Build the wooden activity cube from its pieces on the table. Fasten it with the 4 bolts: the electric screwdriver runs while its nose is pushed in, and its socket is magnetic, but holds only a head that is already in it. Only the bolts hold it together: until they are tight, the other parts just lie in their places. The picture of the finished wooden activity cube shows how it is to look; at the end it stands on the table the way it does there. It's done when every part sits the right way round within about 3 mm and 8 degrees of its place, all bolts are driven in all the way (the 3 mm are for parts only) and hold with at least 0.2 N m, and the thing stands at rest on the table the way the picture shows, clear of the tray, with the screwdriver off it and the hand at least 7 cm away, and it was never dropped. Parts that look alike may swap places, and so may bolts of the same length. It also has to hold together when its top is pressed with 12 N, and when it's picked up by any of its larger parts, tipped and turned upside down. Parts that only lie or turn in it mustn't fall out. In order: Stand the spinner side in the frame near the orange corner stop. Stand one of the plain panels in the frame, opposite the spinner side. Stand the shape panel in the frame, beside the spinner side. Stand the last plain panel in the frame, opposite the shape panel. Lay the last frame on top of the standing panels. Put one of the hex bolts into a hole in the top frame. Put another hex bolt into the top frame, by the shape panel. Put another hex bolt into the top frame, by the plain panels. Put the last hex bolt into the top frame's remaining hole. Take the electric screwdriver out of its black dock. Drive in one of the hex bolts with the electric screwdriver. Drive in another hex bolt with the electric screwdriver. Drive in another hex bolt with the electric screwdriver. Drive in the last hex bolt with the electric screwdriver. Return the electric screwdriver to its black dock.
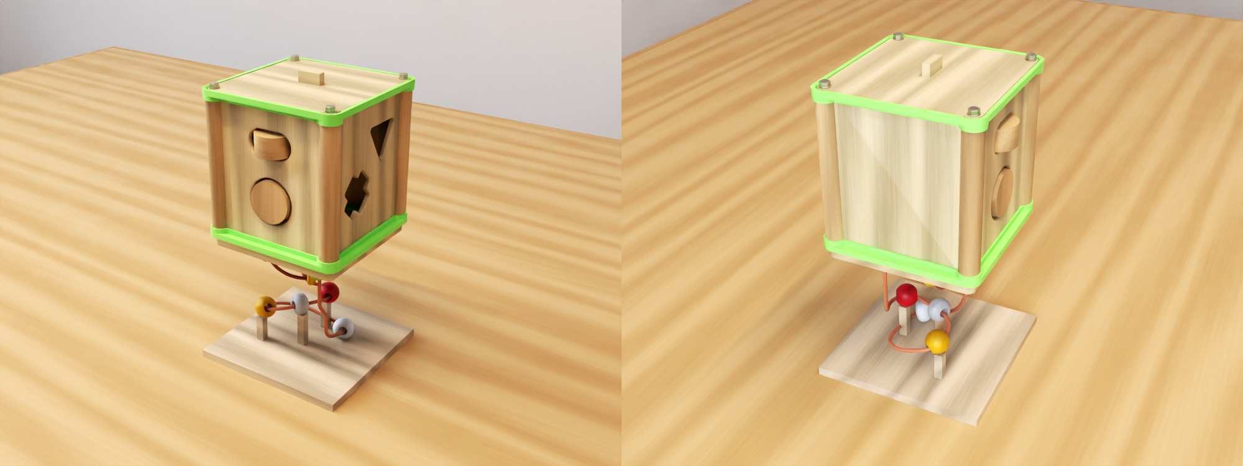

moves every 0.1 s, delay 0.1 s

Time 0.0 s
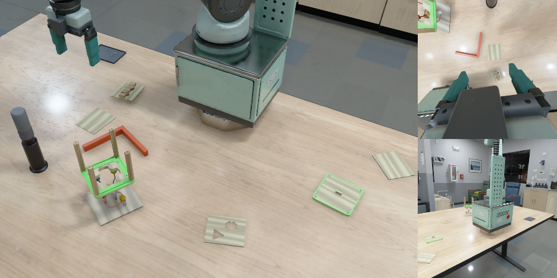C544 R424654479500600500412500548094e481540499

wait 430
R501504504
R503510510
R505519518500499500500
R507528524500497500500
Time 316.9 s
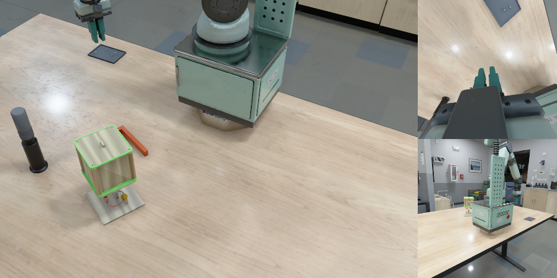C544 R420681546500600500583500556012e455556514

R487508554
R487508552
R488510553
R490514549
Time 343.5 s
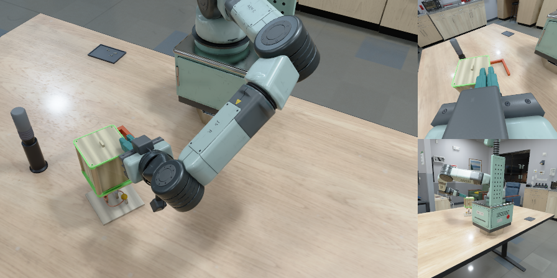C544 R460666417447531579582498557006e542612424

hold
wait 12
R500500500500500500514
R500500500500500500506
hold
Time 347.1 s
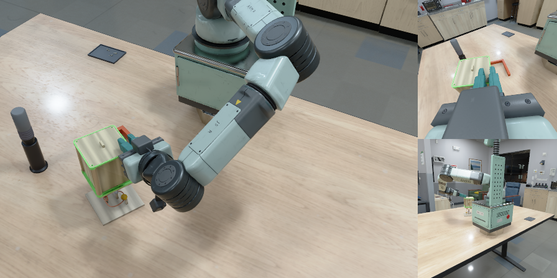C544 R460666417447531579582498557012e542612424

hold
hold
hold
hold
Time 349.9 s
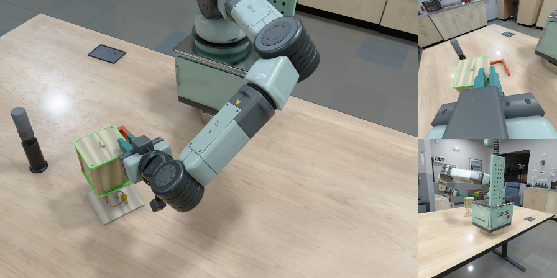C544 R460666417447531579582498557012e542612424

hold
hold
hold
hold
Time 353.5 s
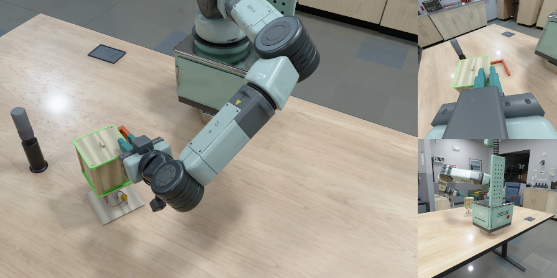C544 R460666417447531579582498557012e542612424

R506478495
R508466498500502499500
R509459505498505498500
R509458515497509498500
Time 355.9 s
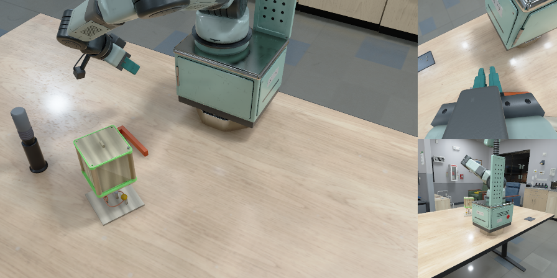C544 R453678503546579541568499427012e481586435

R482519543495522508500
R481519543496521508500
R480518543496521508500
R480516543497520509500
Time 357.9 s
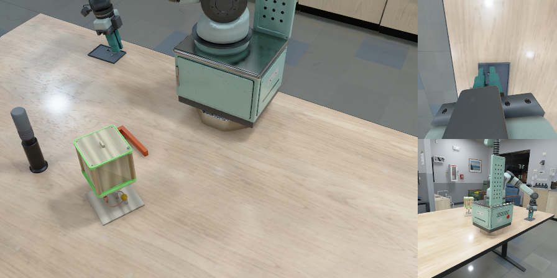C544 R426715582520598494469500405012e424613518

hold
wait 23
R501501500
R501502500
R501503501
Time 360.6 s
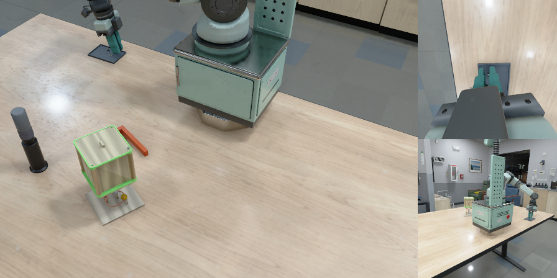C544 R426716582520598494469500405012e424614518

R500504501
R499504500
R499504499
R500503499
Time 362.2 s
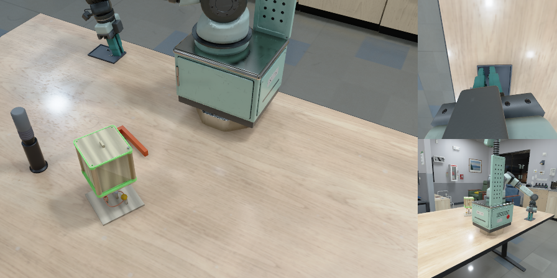C544 R426718582520598494469500405012e423616519

hold
R500500500500500500488
hold
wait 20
R501500500500500500514
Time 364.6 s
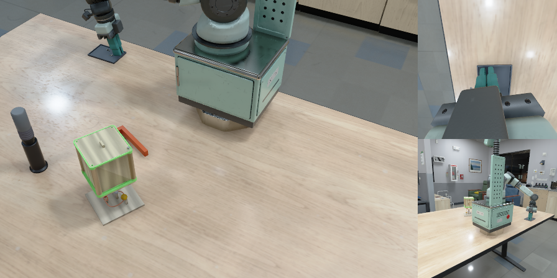C544 R426718582520598494469500405006e423616519

R501500500500500500506
hold
hold
hold
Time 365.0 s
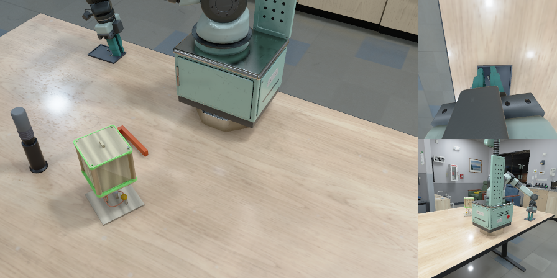C544 R427718582520598494469500405012e423616519

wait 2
R499500499500504500500
R499499498500509500500
R499499499500512500500
R499499499500513500500
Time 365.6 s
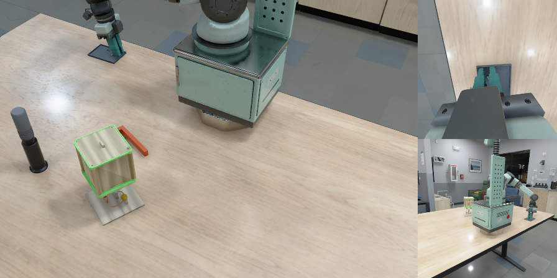C544 R426718582520598493463500407012e423616519

R499500499500513500500
R500501499500512500500
R500501499500512500500
R500500499500512500500
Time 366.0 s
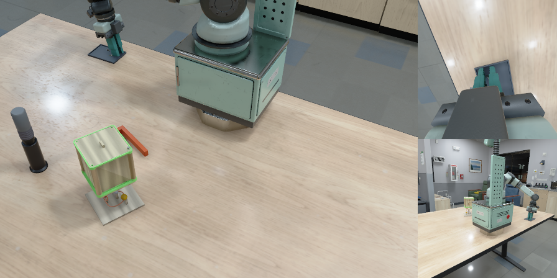C544 R426718581518598489447500415012e424616521

R500500500500508500500
R500500500
hold
hold
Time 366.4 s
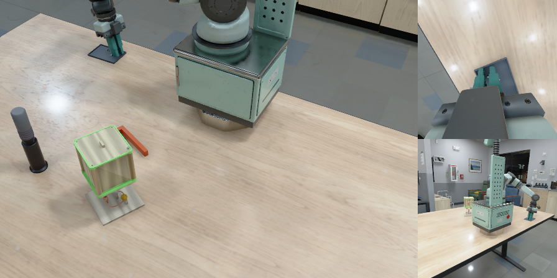C544 R426718581517598487437501423012e424616522

hold
hold
hold
hold
hold
R500501500
R500502500
R500500500
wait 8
R500500500500500500488
hold
hold
hold
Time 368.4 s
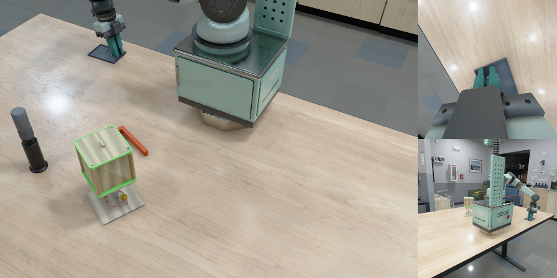C544 R426718581517598487437501422012e424616522

hold
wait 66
R500497498
R501491494
R502487484500499500500
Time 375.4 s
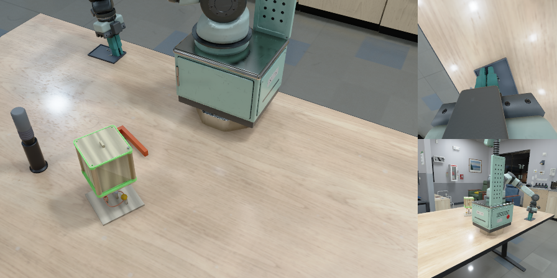C544 R426718581517598487437501422006e424615521

R505487468499497499500
R508487456499493498500
R512485450499488497500
R515483449498484497500
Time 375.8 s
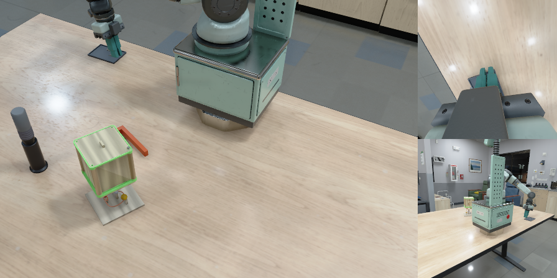C544 R428712568518598487441501419006e424608510

R517482450497481496500e513479452
R518483453497480495500
R519484454498478494500
R520484455499477494500
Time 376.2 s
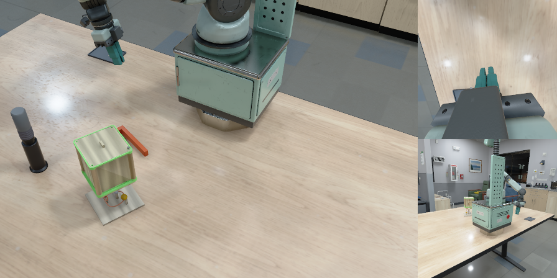C544 R434705547526596490465500406006e429598489

R521483454499477494500
R522483454499477494500
R523483453500475494500
R521482454501475494500
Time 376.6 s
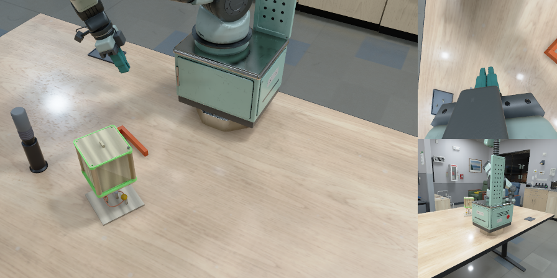C544 R443698527536593500499500400006e441589468

R519481454501474493500
R518481454502473493500
R515480456503473494500
R512479456503473494500
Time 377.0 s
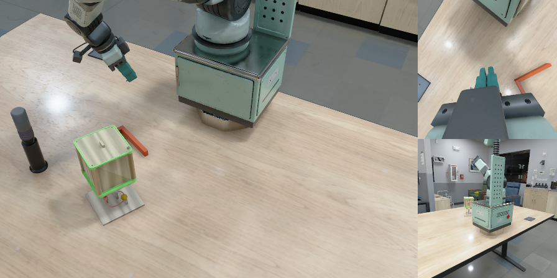C544 R451690507541589517538500408006e463582448

R510480458503474495500
R509480459504474495500
R505480460505474495500e553497484
R502479460505474496500
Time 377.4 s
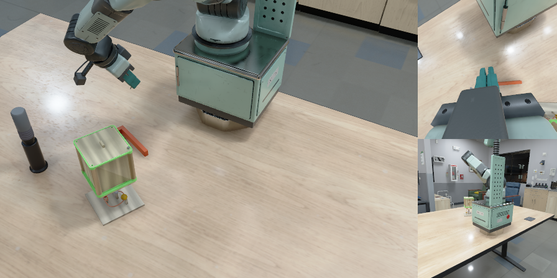C544 R455681488537585538571500430006e487577437

R499478460505474497500
R496478458505474497500
R494478456506476498500
R492478454506476498500
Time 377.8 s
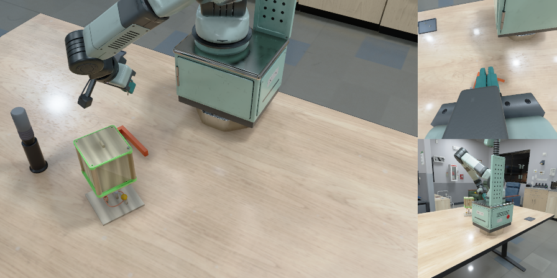C544 R454671470522580556593500463006e507576433

R491478452506476499500
R490479451505476499500
R490479451505477500500
R491479451505478501500
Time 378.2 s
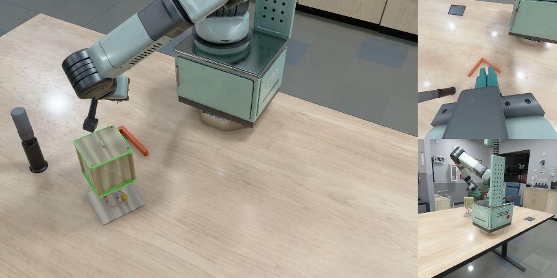C544 R450661450501574567600500499006e517577432

R491480449505478501500
R491483447505479501500
R491485447505480502500
R492490446504481502500
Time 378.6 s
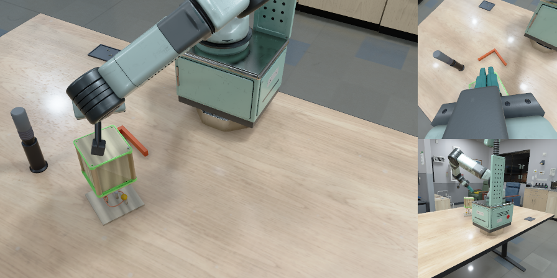C544 R446652428478569569595500531006e521581430

R495503449503484502500
R496517460502488501500
R495527479501493501500
R495530494500496501500
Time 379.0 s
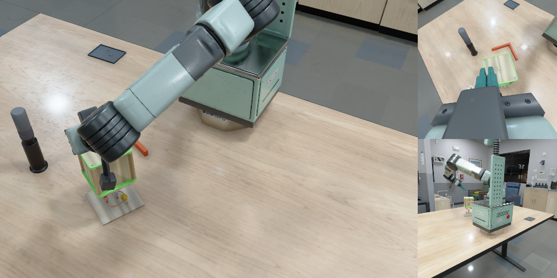C544 R443653406460564565585500552006e519591425

R496525502500498500500
R498517504
R498512504
R499508503
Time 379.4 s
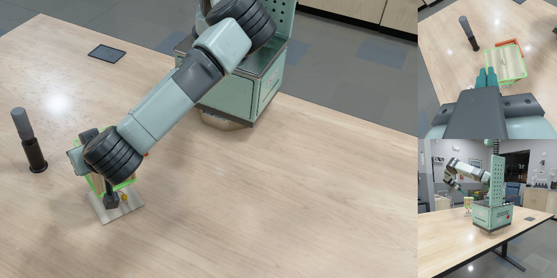C544 R441663405457564564583500556006e519597423

hold
hold
hold
hold
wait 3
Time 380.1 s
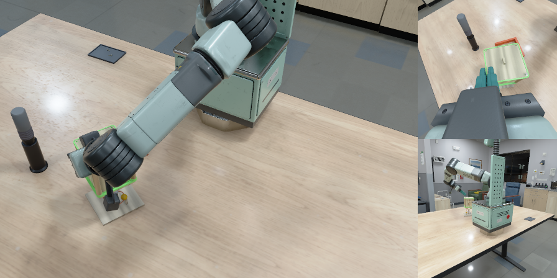C544 R441665406458564564583500556006e519598423

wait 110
R500498500
R501491501
R499484507
R492481520499500500500
R485486533498500499500
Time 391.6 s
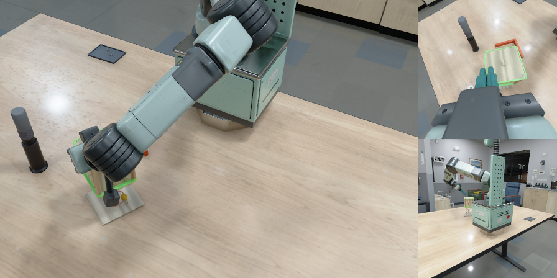C544 R441662407457564564583500556006e520595424

R482498543498500498500
R480509548497500498500
R479513550496500497500
R480513549495500497500
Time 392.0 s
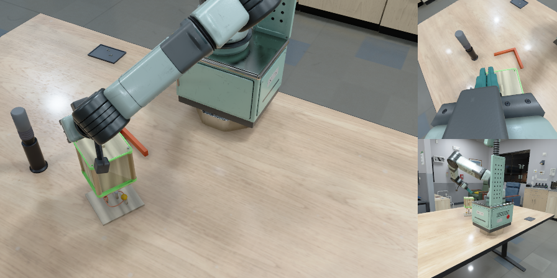C544 R434660425459567561583500556006e520585428

R483514547495500497500
R485516548495500497500
R486516547496500497500
R485515548496500497500
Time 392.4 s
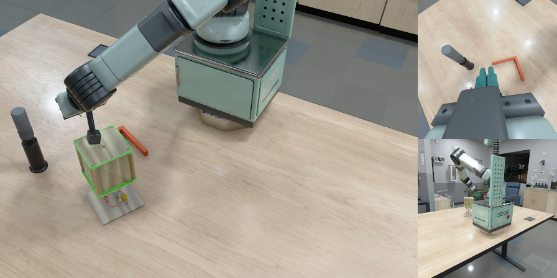C544 R426667446462574556583500556006e514578432

R486514548495500497500
R486513548495500497500
R486513549495500496500
R487513550495500496500
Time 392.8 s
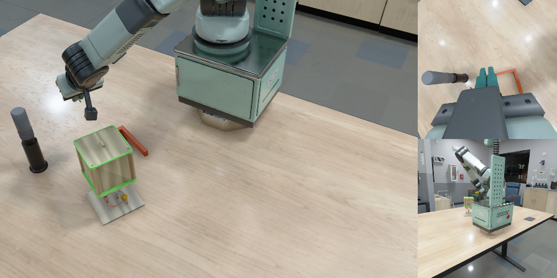C544 R421673467466579551583500556006e502573436

R488513550495500497500
R489513549495500497500
R489512548495500497500
R489512549496500497500
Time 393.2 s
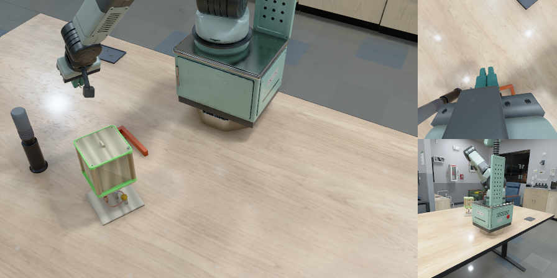C544 R416679489470584545583500556006e484568446

R489513552496500497500
R490513553495500496500
R493513553495500496500
R495512553495500497500
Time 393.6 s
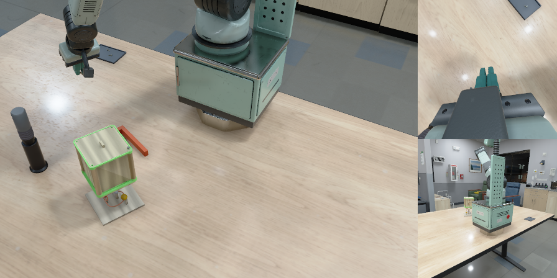C544 R412684511474588539583500556006e464565463

R495511552495500497500
R494510551495500497500
R495511551495500497500
R497512552495501497500
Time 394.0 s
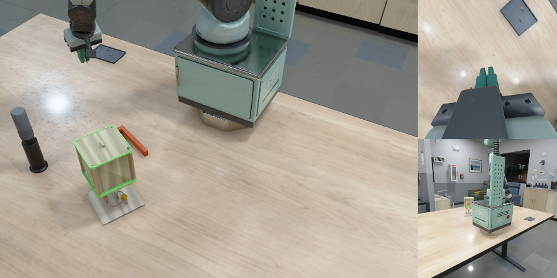C544 R410690533479592532583500556006e450563490

R499512551495501497500
R501512551495500497500
R502511552495500497500
R502512553496500497500
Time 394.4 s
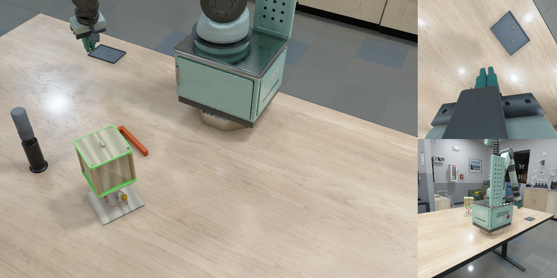C544 R410695556483595525583500556006e445565519

R500518553496500497500
R497523548496500497500
R497528538497500498500
R499529526
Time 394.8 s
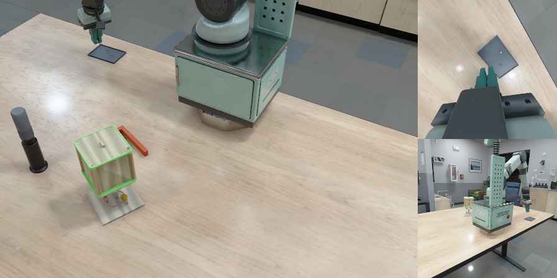C544 R410703578488598518583500556006e447573546

R500527513
R499520503
R499514499
R500510499
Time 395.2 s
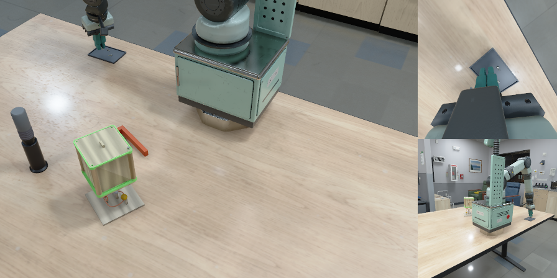C544 R409714585488598517583500556006e445583553

hold
hold
R500500499
hold
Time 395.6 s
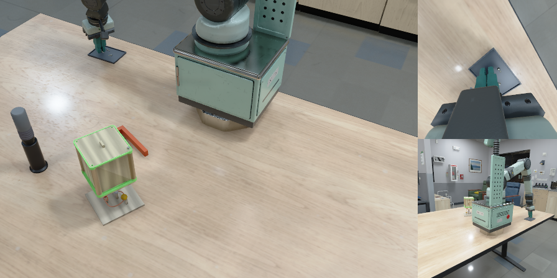C544 R409716585488598517583500556006e444585553

hold
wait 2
R500501500
R500502500
R500503500
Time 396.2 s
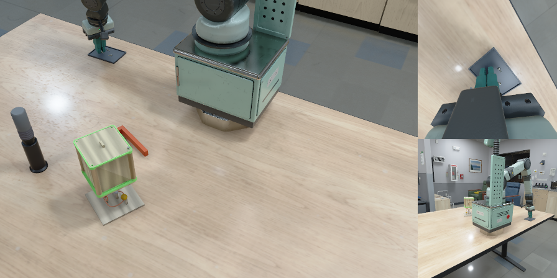C544 R409717584488598517583500556006e443585553

hold
R500501499
R500502499
hold
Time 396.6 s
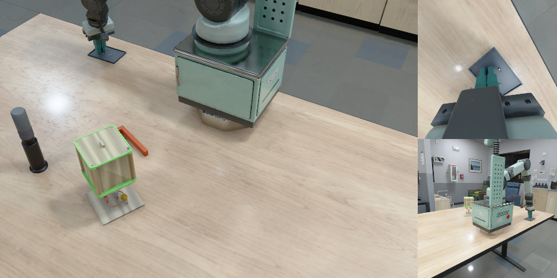C544 R409718584488598517583500556006e443586553

R501502501
hold
R500502500
hold
